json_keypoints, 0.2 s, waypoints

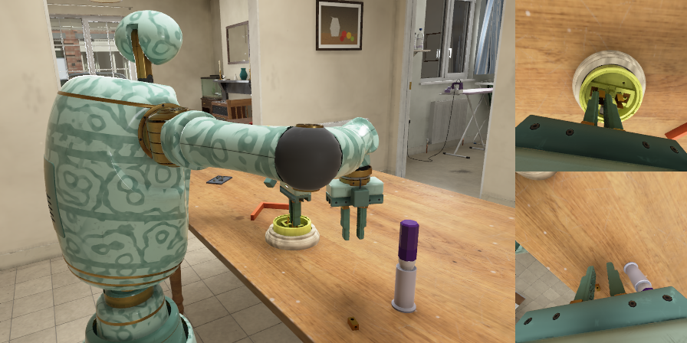R 421 -390 133, 0 0 -100, 91 -42 0, 21. L 458 -121 63, 0 1 -100, 18 98 1, 10. Base. Camera -133 -947 486, 48 84 -26, 86 -50 -4
{"right": {"points": [420.5, -389.3, 252.5, 402.0, -381.1, 132.4, 439.5, -398.6, 132.6]}, "left": {"points": [457.6, -121.3, 183.1, 460.6, -105.8, 63.2, 455.0, -135.4, 63.0]}, "base": [0.0, 0.0, 0.000]}

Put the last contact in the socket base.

{"right": {"points": [420.5, -389.6, 252.4, 402.5, -381.0, 132.4, 439.5, -398.2, 132.5]}, "left": {"points": [458.3, -120.4, 182.7, 460.9, -103.2, 62.6, 454.8, -138.0, 62.7]}, "base": [0.2, -0.3, 0.000]}
